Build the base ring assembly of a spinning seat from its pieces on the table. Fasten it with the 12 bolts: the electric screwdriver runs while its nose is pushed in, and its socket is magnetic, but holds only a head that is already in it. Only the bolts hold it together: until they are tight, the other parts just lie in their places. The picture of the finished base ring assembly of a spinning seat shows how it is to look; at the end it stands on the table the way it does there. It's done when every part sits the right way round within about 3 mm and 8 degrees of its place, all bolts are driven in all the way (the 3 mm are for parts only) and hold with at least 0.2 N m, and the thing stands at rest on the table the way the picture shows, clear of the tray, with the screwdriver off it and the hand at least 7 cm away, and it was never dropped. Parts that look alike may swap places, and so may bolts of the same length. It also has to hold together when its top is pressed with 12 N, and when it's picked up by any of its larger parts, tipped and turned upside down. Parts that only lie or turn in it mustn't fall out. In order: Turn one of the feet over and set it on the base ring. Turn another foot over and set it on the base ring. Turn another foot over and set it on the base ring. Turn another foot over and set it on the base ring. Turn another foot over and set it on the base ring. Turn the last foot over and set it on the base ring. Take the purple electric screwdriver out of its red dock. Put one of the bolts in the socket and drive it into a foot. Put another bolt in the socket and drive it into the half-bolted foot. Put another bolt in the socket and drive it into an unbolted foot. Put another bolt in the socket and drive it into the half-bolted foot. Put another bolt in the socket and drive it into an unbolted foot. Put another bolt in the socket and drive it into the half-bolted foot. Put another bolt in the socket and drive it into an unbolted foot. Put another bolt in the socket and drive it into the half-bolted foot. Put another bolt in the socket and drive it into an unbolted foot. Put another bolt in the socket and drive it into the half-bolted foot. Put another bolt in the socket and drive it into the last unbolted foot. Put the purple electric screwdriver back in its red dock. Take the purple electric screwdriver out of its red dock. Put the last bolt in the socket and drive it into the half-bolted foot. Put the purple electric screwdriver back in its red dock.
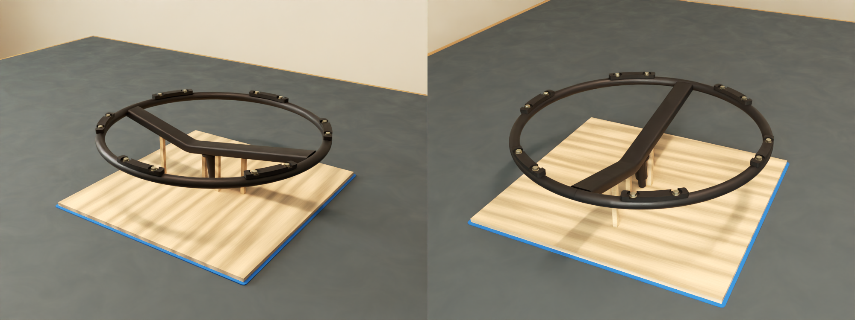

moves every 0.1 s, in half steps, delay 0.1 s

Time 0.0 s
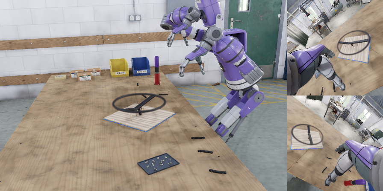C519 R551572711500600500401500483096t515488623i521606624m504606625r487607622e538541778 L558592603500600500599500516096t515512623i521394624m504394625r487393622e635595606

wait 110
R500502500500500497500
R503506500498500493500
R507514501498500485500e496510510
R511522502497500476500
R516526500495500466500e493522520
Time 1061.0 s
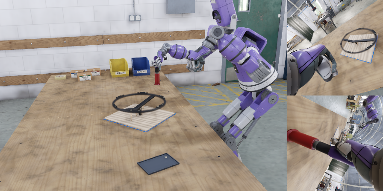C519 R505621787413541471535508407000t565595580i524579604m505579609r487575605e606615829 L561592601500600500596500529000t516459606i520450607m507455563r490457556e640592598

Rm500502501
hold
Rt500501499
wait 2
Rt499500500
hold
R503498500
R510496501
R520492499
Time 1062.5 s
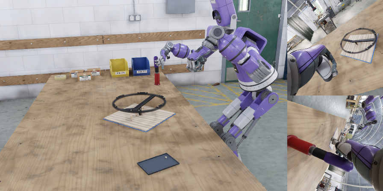C519 R513618787413541471535508407000t565596579i523581605m505584611r487579606e615615832 L561592601500600500596500529000t516459606i520450607m507455563r490457556e640592598

R572472512
R577468515
R575462515500500500500
R573454517
R562448517
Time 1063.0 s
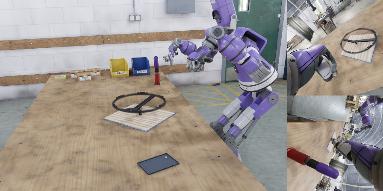C519 R531610790413540471535508406000t565596579i523581605m505584611r487579606e629616834 L561592601500600500596500529000t516459606i520450607m507455563r490457556e640592598

R554442518
R536452513
R522468509
R509484505
hold
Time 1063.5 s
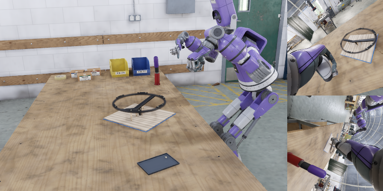C519 R542599794413541471535508406000t565596579i523581605m505584611r487579606e632616834 L561592601500600500596500529000t516459606i520450607m507455563r490457556e640592598

R500498500
hold
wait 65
Re506496502
R503502500495502503500
R507506498488504505500
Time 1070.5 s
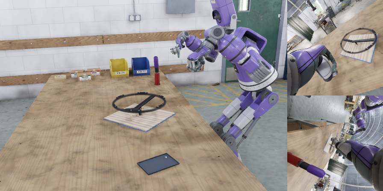C519 R542598794413540471534507406000t565596579i523581605m505584611r487579606e633616834 L561592601500600500596500529000t516459606i520450607m507455563r490457556e641592598

R508510497485504505500
R507510495486504507500
R504508498490504505500
hold
R500500500
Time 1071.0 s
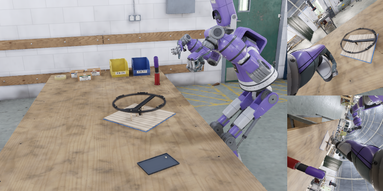C519 R544600793410533471531499405000t565596579i523581605m505584611r487579606e637622829 L561592601500600500596500529000t516459606i520450607m507455563r490457556e640592598

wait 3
R500502500
R500512500
R497524500500498500500
R490540499
R478548494
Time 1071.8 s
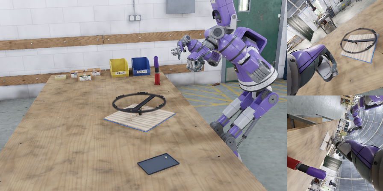C519 R543603793411533470532499405000t565596579i523581605m505584611r487579606e638624827 L561592601500600500596500529000t516459606i520450607m507455563r490457556e640592598

R460542488498500499500
R447528485
R454516486
R471508491
R487504497
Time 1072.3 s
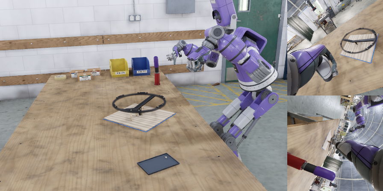C519 R533611790411533469532498405000t565596579i523581605m505584611r487579606e631625827 L561592601500600500596500529000t516459606i520450607m507455563r490457556e640592598

hold
hold
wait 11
R491502498
R480508496e485492508
R466512494
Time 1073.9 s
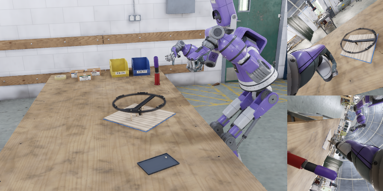C519 R530612789411533469532498405000t565596579i523581605m505584611r487579606e629624828 L561592601500600500596500529000t516459606i520450607m507455563r490457556e640592598

R456516493
R447516491
R445518489
R445518489
R448518489
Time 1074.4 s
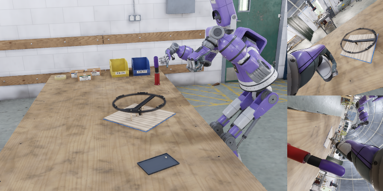C519 R517617787411533469532498405000t565596579i523581605m505584611r487579606e619623827 L561592601500600500596500529000t516459606i520450607m507455563r490457556e640592598

R454516494
R463512502
R474508509
R481504513
R485504514
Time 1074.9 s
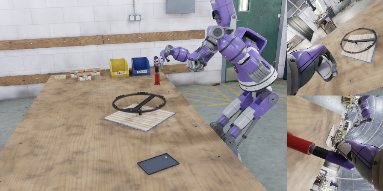C519 R508620787411533469532498405000t565596579i523581605m505584611r487579606e611622826 L561592601500600500596500529000t516459606i520450607m507455563r490457556e640592598

R488502514
R491502513
R492502512
R492502512
R494500510
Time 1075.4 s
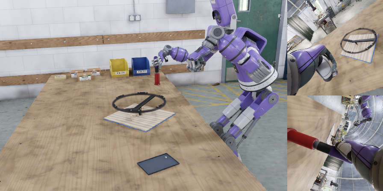C519 R506620791411533469532498405000t565596579i523581605m505584611r487579606e609622825 L561592601500600500596500529000t516459606i520450607m507455563r490457556e640592598

R496500507
hold
hold
Rt500499501
hold
hold
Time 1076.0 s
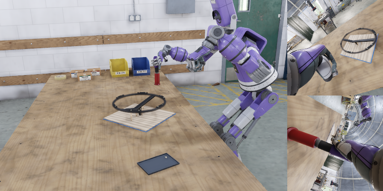C519 R505620792411533469532498405000t564596580i523581605m505584611r487579606e608621826 L561592601500600500596500529000t516459606i520450607m507455563r490457556e640592598

hold
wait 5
Ri500491496m500490495r500490495
Ri500487493m500486492r501486492
Ri500488493m500486492r501487492
Ri500499500m500488490r501489491
